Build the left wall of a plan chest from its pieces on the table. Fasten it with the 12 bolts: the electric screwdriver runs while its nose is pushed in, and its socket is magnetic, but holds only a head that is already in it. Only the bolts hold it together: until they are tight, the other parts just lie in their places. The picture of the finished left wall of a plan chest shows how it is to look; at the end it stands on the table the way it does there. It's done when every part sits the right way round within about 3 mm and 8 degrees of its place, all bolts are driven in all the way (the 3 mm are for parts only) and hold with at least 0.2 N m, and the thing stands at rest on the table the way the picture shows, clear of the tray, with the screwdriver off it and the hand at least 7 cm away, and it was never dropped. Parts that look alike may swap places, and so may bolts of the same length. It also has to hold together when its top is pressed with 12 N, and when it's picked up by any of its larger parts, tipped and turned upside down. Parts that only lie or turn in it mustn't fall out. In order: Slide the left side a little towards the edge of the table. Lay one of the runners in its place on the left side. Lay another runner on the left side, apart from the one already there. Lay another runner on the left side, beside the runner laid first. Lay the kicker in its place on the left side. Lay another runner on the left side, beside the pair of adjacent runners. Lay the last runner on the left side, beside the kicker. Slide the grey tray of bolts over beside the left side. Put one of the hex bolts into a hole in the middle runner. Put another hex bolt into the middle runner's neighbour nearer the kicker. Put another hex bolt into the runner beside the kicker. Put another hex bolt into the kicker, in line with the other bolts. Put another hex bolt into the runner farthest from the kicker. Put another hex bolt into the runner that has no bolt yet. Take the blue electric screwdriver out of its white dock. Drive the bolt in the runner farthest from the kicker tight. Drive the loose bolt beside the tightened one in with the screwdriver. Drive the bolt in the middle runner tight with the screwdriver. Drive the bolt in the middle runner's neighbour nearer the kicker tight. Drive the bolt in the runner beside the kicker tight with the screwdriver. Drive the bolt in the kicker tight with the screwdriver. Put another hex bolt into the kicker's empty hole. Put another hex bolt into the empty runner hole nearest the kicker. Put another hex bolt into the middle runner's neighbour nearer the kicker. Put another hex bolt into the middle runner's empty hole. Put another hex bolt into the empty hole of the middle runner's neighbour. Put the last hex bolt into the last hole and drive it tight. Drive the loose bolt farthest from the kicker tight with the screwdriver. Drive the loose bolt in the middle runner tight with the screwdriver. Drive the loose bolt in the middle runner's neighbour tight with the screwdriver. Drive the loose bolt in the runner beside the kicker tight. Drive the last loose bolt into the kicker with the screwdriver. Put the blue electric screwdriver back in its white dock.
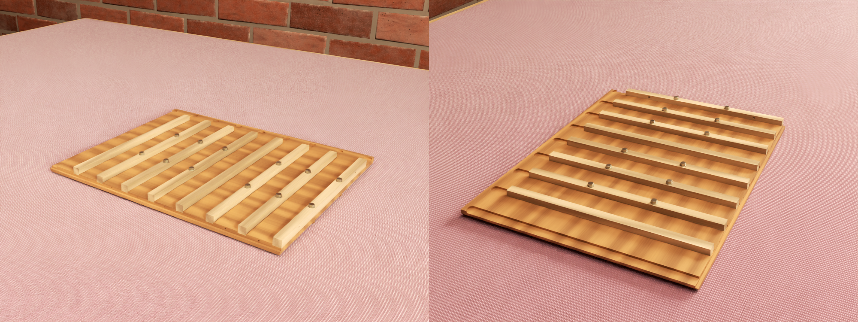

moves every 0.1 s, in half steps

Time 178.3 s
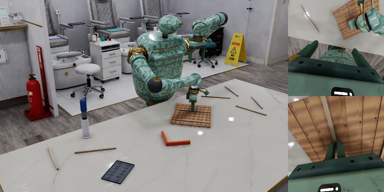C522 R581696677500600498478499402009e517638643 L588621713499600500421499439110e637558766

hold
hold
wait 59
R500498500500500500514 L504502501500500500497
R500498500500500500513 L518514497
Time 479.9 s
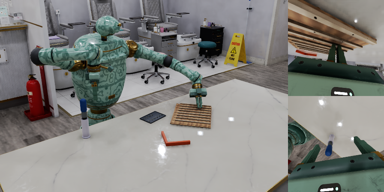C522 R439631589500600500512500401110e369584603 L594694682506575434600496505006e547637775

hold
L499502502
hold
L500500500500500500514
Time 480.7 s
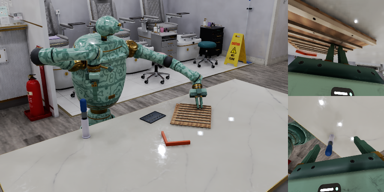C522 R439631589500600500512500401110e369584603 L594694682506575434600496505013e547638775

L500478500
L498466499
L487472496501508490500
L469486490503518478500
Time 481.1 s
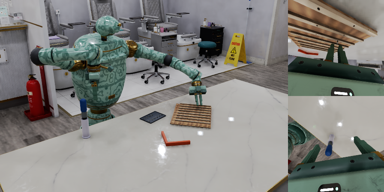C522 R439631589501600500512500401110e369584603 L592689682507575434600491500013e547635776

L446496485507532464500
L423502478511544453500
L412500474513550445500
L408494473514552443500
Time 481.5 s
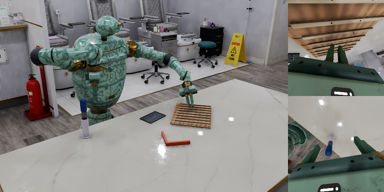C522 R439631589500600500512500401110e369584603 L576689677514576437584457467013e547635780

L408492473515554444500
L410494474515554444500
L410496474517552445500
L410500474519552445500e504508466
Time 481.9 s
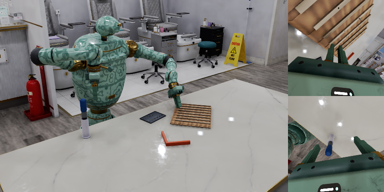C522 R439631589500600500512500401110e369584603 L556688671522577439540436434013e547637777

L410498474521554448500
L410498474523554448500
L405496474525552447500
L403492474525552447500
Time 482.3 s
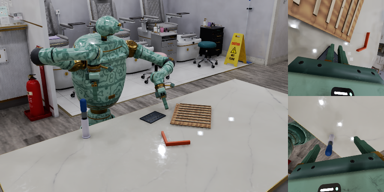C522 R439631589500600500512500401110e369584603 L535687665529576442484445418013e547640766

L405492474527552448500
L405494474528552450500e491504403
L408496473530552451500
L414498473530550453500
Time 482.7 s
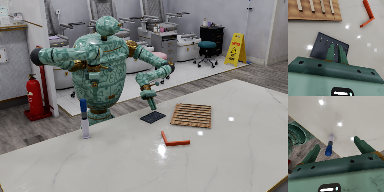C522 R439631589500600500512500401110e369584603 L515686659536576446436478426013e545641745

L429508480527540462500
L447520488520530471500e474502437
L470524495512518483500
L487524500
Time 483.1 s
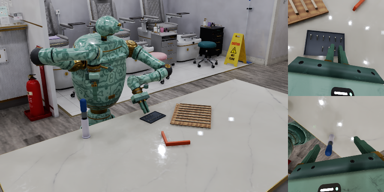C522 R439631589500600500512500401110e369584603 L505690657540575448421500439013e539642731

L497516503
hold
hold
hold
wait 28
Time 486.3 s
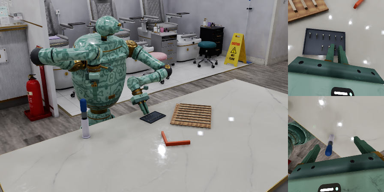C522 R439631589501600500512500401110e369584603 L505692657540575448421500439013e539643731

L500502500
L501510498
L501518496500498500500
L501520498
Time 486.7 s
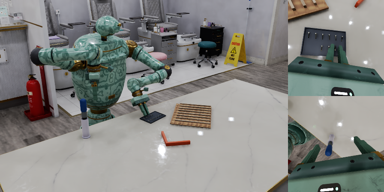C522 R439631589501600500512500401110e369584603 L506694656540576448421500438013e538644731

L500518500
L500512500
hold
L500500500
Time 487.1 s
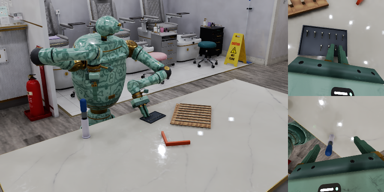C522 R439631589501600500512500401110e369584603 L506697656540576448421500438013e537646732

L500500500500500500487
hold
hold
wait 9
L500496500
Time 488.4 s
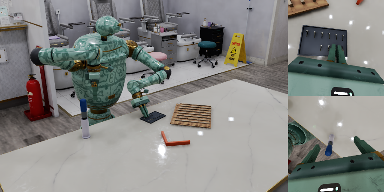C522 R439631589501600500512500401110e369584603 L506697656540576448421500438006e537646732

L500490500
L500480500
L499472502
L510470507e513480504
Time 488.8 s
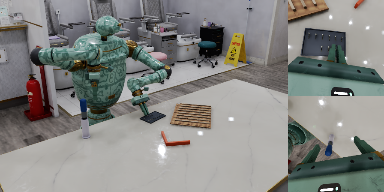C522 R439631589501600500512500401110e369584603 L506692656540576448421499438006e538644731

L526474512497498501500
L546472519494492506500
L566468525489482515500
L580474533482470530500
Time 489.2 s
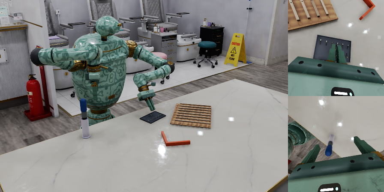C522 R439631589501600500512500401110e369584603 L518686661539576447428489431006e544640740

L587488542475458540500e528482610
L589496543469448547500
L586498540467444552500
L588498540469444553500
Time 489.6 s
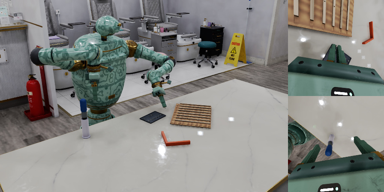C522 R439631589501600500512500401110e369584603 L537685670531577444471451417006e548637764

L594500542472444554500e499476590
L596498541472444554500
L593496538474444555500
L590496539476444557500
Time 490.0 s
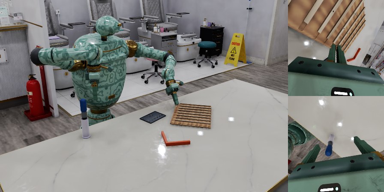C522 R439631589501600500512500401110e369584603 L558685678524577441530436429006e547632781

L589496543478444558500
L587496542480444557500
L587496542480444557500
L588500540482444557500
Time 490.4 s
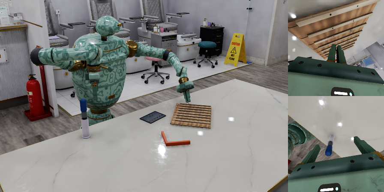C522 R439631589501600500512500401110e369584603 L578684688516576437580453463006e546628789

L589502538484446558500
L583502535486448557500
L573504534490454551500
L551512524493468536500
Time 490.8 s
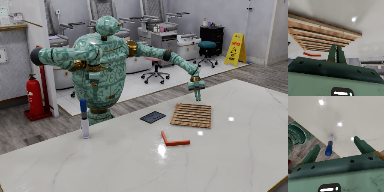C522 R439631589501600500512500401110e369584603 L595686695508575435599489499006e546629788

L524524510497482518500
L508522502498492506500
L500512500499498502500
hold
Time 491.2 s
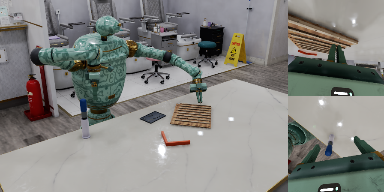C522 R439631589501600500512500401110e369584603 L597690696507575434600494505006e546631786

hold
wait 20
L500500500
L499504491
L497510482499500502500
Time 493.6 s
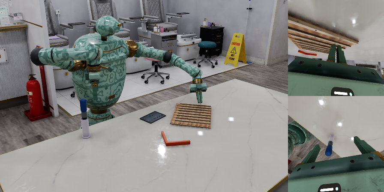C522 R439631589501600500512500401110e369584603 L597690695507575434600494504006e546632785

L499512483
L498510487501500503500
L498508493
L499504497
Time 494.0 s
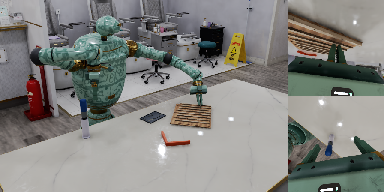C522 R439631589501600500512500401110e369584603 L596692692506575434600496504006e547633781

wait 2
L500500500
hold
L500502500
hold
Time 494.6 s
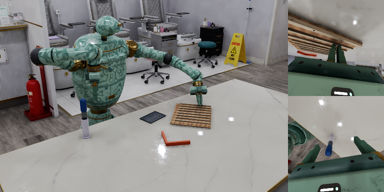C522 R439631589501600500512500401110e369584603 L596693692506575434600496504006e547634781

L499502502
L499504502
hold
hold
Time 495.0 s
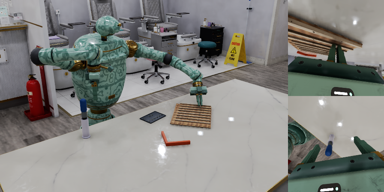C522 R439631589500600500512500401110e369584603 L596694692506575434600496505006e547634781

hold
hold
hold
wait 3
L499502502
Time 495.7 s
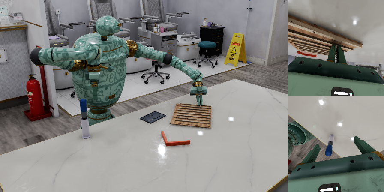C522 R439631589501600500512500401110e369584603 L596694692506575434600496504006e547634781

hold
L497502501500500500514
L498500499498500499507
L500500500
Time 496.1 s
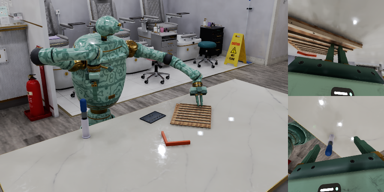C522 R439631589501600500512500401110e369584603 L596694692506575434600496504013e547634781

L500498500
L497494501
L499482502e505484506
L502468501
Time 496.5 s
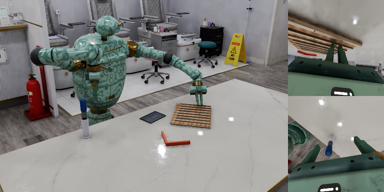C522 R439631589500600500512500401110e369584603 L596692692506575434600496505013e547633782

L491468495502504494500
L471484491505512485500
L449496482509522471500
L427498473511532459500
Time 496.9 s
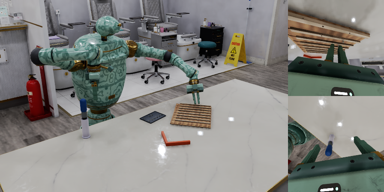C522 R439631589500600500512500401110e369584603 L588689689511577437598480492013e547630785

L414500467514538454500
L408502465517540453500
L410500461517540453500
L411496457519540454500
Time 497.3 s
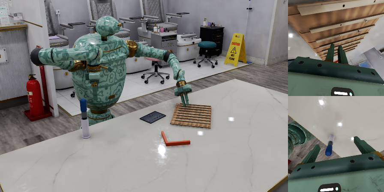C522 R439631589500600500512500401110e369584603 L569689681520579441578451461013e547630784

L411494457521540454500
L413494462521542454500
L413494464523542455500
L413494464526540456500e506512427
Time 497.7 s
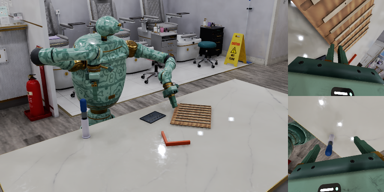C522 R439631589500600500512500401110e369584603 L550688672530579447541439432013e548634774

L413494462528540458500
L415496463528542458500
L414498467530540459500e486530405
L409498469532540460500e472546403
